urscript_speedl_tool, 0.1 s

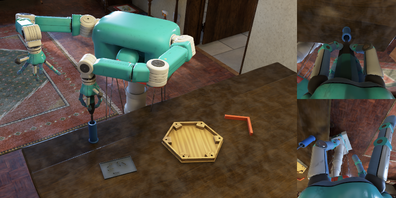R -485 818 1307, -1 100 0, -2 0 100, 49, tips 0 -31 123, 93 0 111, 0 31 123, -95 0 110. L -227 887 1175, 0 100 0, -9 0 -100, 27, tips 0 20 122, 20 0 122, 0 -21 122, -20 0 122. Base. Camera 1104, 2 58 81, 100 -4 0

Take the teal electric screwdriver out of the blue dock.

speedl(in_tool([0.000, 0.000, 0.000, 0.00, 0.00, 0.00]), a=5) # right
rq_move(157) # right
set_thumb([0.000, 0.000, 0.000]) # right
set_index([0.000, 0.000, 0.000]) # right
set_middle([0.000, 0.000, 0.000]) # right
set_ring([0.000, 0.000, 0.000]) # right
speedl(in_tool([0.048, 0.012, -0.192, 0.00, 0.00, -0.35]), a=5) # left
rq_move(231) # left
set_thumb([0.000, 0.000, 0.000]) # left
set_index([0.000, 0.000, 0.000]) # left
set_middle([0.000, 0.000, 0.000]) # left
set_ring([0.000, 0.000, 0.000]) # left
set_base([0.000, 0.000, 0.00])
